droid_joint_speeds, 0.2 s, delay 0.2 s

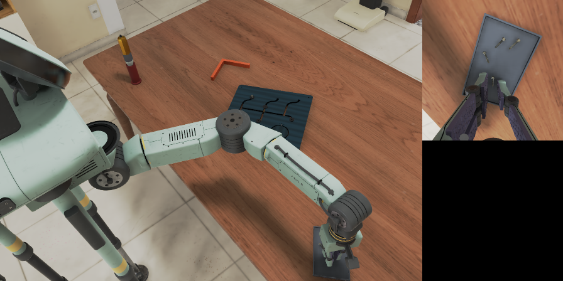R joints 20 93 89 70 -93 -92 -152, 589 -513 41, 0 0 -100, 89 -46 0, 15. Torso joints 589. Base. Camera 178 -699 1014, 31 57 -76, 80 -58 -11

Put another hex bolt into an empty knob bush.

[0.03, -0.06, 0.05, -0.02, 0.08, 0.04, 0.04, 0.90, 0.000, 0.000, 0.000, 0.00]
